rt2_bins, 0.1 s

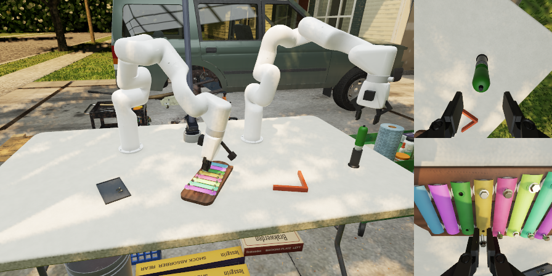R 395 14 824, -11 -19 -97, 85 -53 1, 11. L 424 694 999, 0 0 -100, 87 50 0, 60. Camera 1308 -144 1360, -90 16 -41, 17 99 0

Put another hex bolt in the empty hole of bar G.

0 128 128 128 128 128 128 255 128 128 128 128 128 128 84
